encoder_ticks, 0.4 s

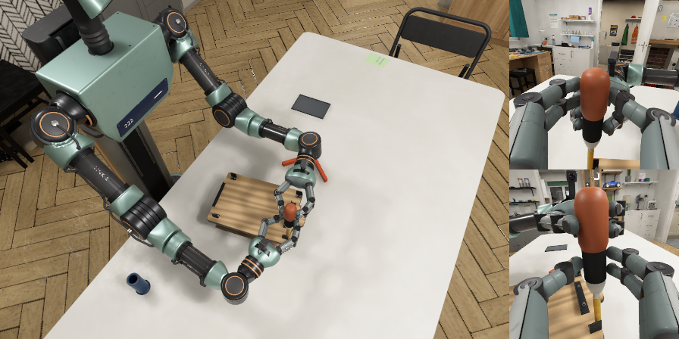R joints 46 6 40 94 -87 -4, 666 -68 207, 13 99 -1, 99 -13 0, 27, tips 0 -22 145, 12 22 147, -12 22 147. L joints 40 -7 58 83 -74 9, 667 -56 254, 21 -98 1, -98 -21 0, 27, tips 0 23 145, 12 -21 146, -12 -21 145. Torso joints 671. Base. Camera 831 -444 1088, -32 46 -83, 86 51 -5
2574,2118,2504,3116,1056,2002,27,0,-22,145,12,22,147,-12,22,147,2506,1966,2710,2987,1205,2149,27,0,23,145,12,-21,146,-12,-21,145,671,0,0,2048

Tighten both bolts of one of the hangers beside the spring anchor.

2571,2118,2513,3115,1057,2008,45,0,-30,145,12,31,147,-12,31,147,2501,1964,2725,2982,1209,2159,13,0,-9,129,12,5,136,-12,4,134,671,0,0,2048
